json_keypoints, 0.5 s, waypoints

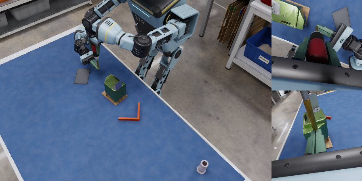R 500 -1 170, -4 97 -23, 100 3 -1, 1. L 501 10 326, 0 1 -100, 22 -98 -1, 37. Base. Camera 1013 1024 1329, -40 -48 -78, -78 63 1
{"right": {"points": [504.8, -117.6, 198.3, 490.1, -1.4, 170.5, 510.9, -0.6, 170.3]}, "left": {"points": [501.0, 9.0, 446.3, 507.3, -18.4, 326.2, 494.9, 37.7, 326.5]}, "base": [0.0, 0.0, 0.000]}

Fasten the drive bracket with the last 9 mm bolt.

{"right": {"points": [505.3, -117.4, 197.9, 483.7, -1.3, 170.7, 516.9, 0.1, 170.6]}, "left": {"points": [500.7, 8.8, 446.6, 506.2, -13.4, 326.4, 496.1, 33.0, 326.8]}, "base": [0.0, 0.2, 0.000]}
